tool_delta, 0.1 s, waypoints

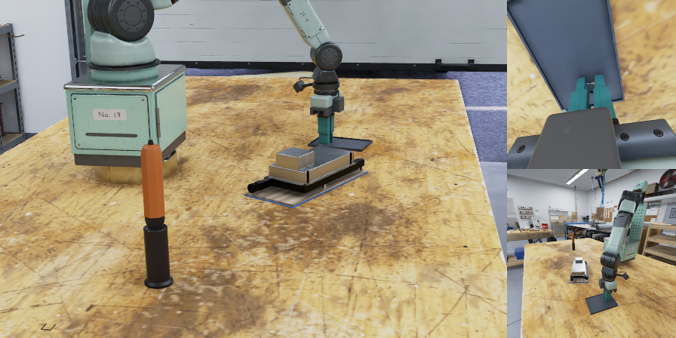R 180 555 2030, 1 100 1, -49 1 -87, 11. Camera 570, -1 30 95, 100 2 0

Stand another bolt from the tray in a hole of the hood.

R499499497500500501498
